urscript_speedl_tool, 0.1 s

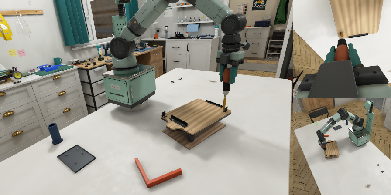R 329 273 734, 0 100 1, -59 0 81, 34. Camera 517, -3 41 91, 100 8 0

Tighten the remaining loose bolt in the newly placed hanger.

speedl(in_tool([0.001, -0.001, 0.006, 0.00, 0.00, 0.00]), a=5)
rq_move(189)
